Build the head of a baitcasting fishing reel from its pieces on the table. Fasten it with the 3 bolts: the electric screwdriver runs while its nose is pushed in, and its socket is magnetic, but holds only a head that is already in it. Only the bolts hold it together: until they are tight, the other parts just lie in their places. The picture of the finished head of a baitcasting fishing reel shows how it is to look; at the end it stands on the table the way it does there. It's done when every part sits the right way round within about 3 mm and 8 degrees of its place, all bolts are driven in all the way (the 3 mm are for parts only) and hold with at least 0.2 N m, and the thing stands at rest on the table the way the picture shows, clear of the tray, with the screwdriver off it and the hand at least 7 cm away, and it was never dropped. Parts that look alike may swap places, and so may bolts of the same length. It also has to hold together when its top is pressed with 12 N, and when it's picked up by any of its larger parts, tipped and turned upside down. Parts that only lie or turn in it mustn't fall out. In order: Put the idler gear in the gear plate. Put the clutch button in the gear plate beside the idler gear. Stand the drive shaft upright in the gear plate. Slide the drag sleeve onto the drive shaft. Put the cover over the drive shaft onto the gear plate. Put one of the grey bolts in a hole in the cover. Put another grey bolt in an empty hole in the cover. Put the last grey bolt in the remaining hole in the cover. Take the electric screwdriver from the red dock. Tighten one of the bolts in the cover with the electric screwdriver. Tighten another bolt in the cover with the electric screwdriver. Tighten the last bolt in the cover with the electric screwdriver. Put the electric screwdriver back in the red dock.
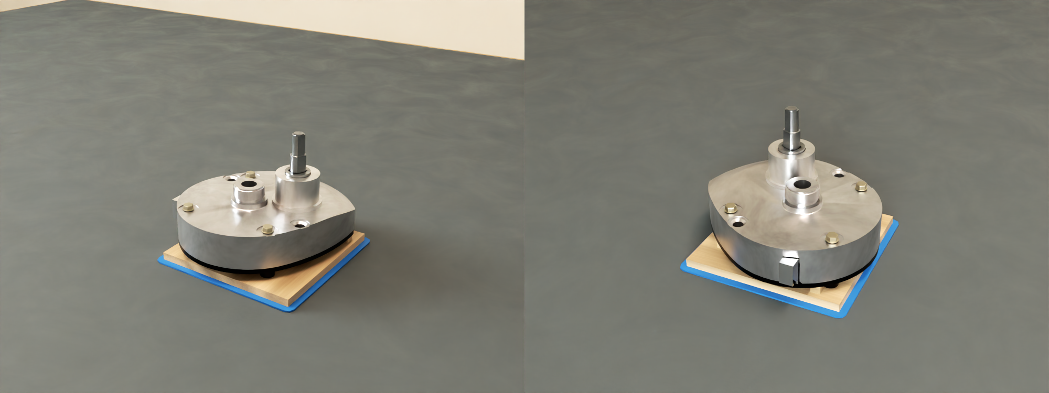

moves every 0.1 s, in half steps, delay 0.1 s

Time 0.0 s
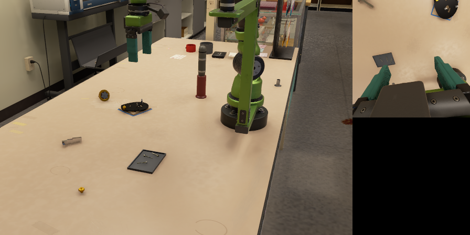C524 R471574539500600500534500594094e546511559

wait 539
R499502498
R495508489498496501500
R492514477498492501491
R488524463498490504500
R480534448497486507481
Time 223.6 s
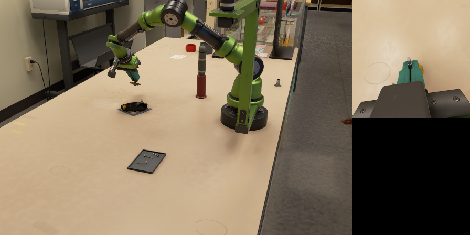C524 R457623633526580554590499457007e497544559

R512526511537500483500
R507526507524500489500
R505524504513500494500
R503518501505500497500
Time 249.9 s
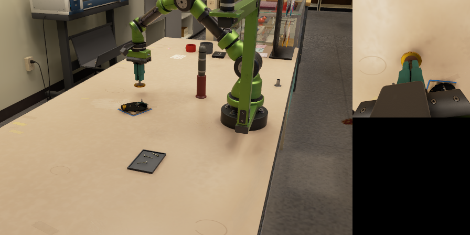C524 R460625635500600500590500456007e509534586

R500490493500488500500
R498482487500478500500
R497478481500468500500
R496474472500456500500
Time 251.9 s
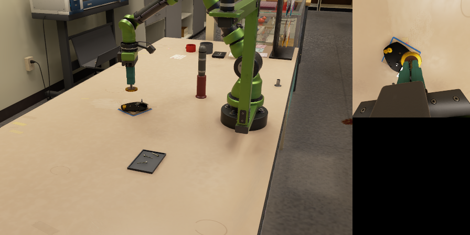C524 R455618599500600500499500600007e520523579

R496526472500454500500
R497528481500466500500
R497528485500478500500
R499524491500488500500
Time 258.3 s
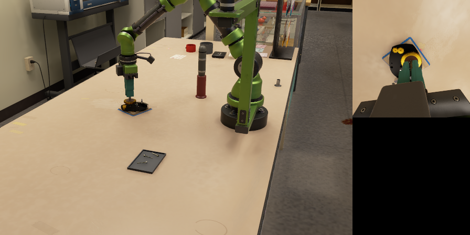C524 R454627593499600501465499594007e517525580

R501506497
hold
R503502498
R503502498
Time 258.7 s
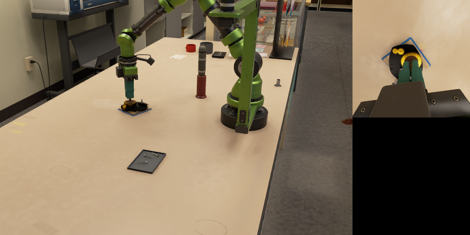C524 R454629592500600501465499594007e516526579

R501500497
R501500497
R501500497500498500500
R502500499500496500500
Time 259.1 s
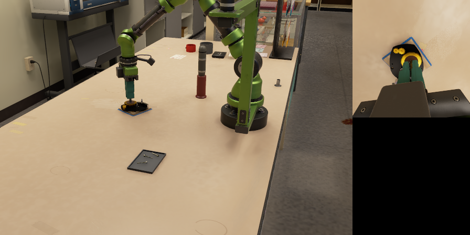C524 R454629592500600501465499594007e516526579

hold
R500500500500502500500
R500500500500506500500
R499500498500506500500
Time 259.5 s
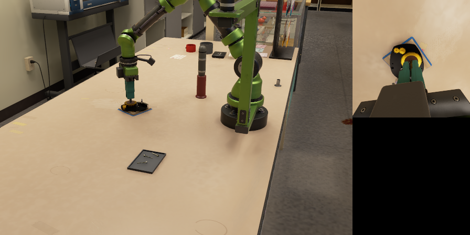C524 R454629592499600501464499593007e517526579

hold
R499500498500498500500
R500500500498496501500
R497500499498496501500
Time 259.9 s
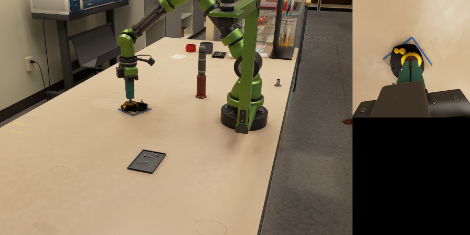C524 R454629591499600501465499594007e516526579

hold
hold
R500500500500502500500
hold
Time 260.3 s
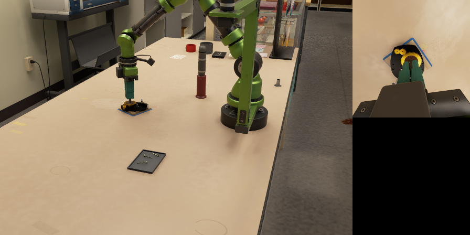C524 R454629591499600501464499593007e516526579

hold
R499500498
hold
R502502499
hold
R500502500
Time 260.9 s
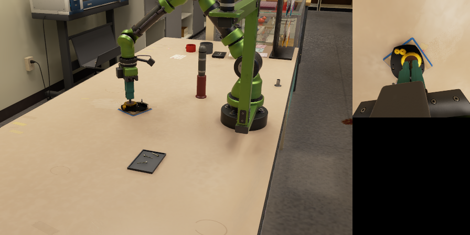C524 R454629591499600501465499594007e516526579

R498502501
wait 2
R499500498
R502500499
hold
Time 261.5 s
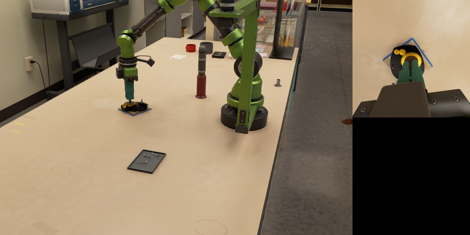C524 R454630591499600501465499594007e516526579

R500500500
R500502500
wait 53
R500502500500500500510
R500504500
hold
hold
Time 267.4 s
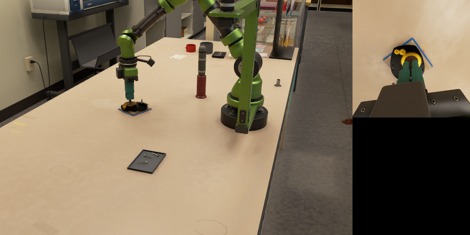C524 R454630591499600501465499594007e516526579

hold
R500494500
R500488500500500500509
R500474500
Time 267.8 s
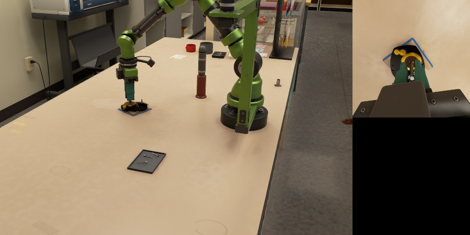C524 R454630591499600501465499594017e516526579

R500456500500500500504
R499452498
R499462498
R500476500
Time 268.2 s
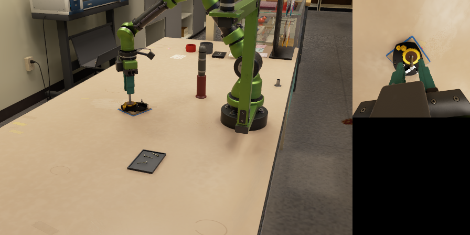C524 R454622591499600501465499594030e520523578

hold
hold
R500500500
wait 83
R503500505
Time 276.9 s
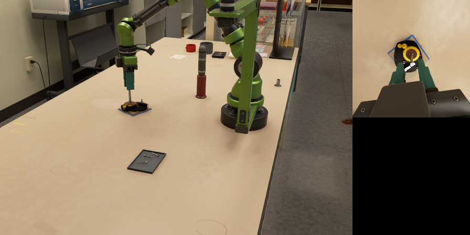C524 R454618591499600501465499594030e521522577

R512498514502502499500
R523494528501504497500
R536490544499504498500
R548490559499506498504
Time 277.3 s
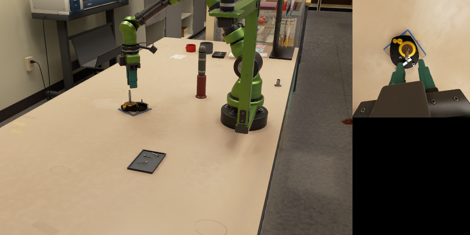C524 R458618596500600501467499594030e522522578

R559490572501508497500
R569490577499510496500
R575490578499510496500
R578492576501508497500
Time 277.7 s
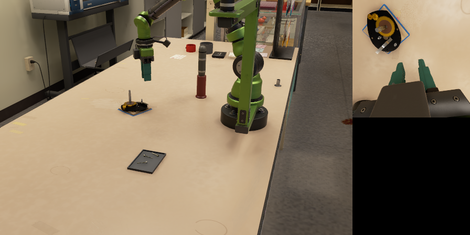C524 R470616609502600501472500596031e529519581

R581492573501508497500
R584492570499508496500
R587494567499510496500
R588496565501510497500
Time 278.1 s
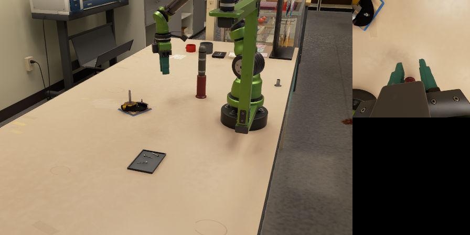C524 R490614627505600500479501598034e537516584

R588496562501508497500
R590498558499508496500
R594498556499508496500
R597498554502510496500
